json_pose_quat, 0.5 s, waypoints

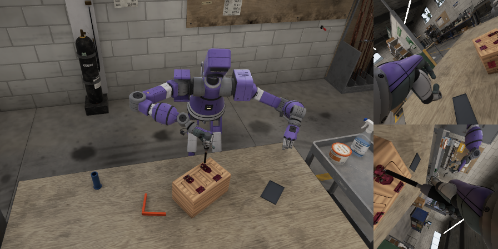R 539 -42 323, 92 19 -33, -23 97 -7, 0, tips 65 96 78, 21 30 72, 6 27 61, -11 24 56. L 490 373 296, 31 -14 -94, -85 40 -34, 7, tips 17 -31 106, 18 -63 108, 7 -43 74, -10 -40 66. Base. Camera 1588 -211 1386, -76 3 -64, 1 100 3
{"right": {"position": [0.539, -0.042, 0.323], "rotation": [0.579, -0.115, 0.806, 0.038], "gripper": 0.000, "thumb": [0.065, 0.096, 0.078], "index": [0.021, 0.030, 0.072], "middle": [0.006, 0.027, 0.061], "ring": [-0.011, 0.024, 0.056]}, "left": {"position": [0.490, 0.373, 0.296], "rotation": [0.092, -0.529, 0.831, -0.146], "gripper": 0.007, "thumb": [0.017, -0.031, 0.106], "index": [0.018, -0.063, 0.108], "middle": [0.007, -0.043, 0.074], "ring": [-0.010, -0.040, 0.066]}, "base": [0.000, 0.000, 0.000]}

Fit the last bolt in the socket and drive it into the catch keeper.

{"right": {"position": [0.538, -0.040, 0.314], "rotation": [0.577, -0.115, 0.807, 0.038], "thumb": [0.065, 0.095, 0.080], "index": [0.022, 0.030, 0.067], "middle": [0.006, 0.031, 0.059], "ring": [-0.012, 0.027, 0.051]}, "left": {"position": [0.489, 0.373, 0.296], "gripper": 0.008, "middle": [0.007, -0.044, 0.074], "ring": [-0.010, -0.040, 0.065]}}
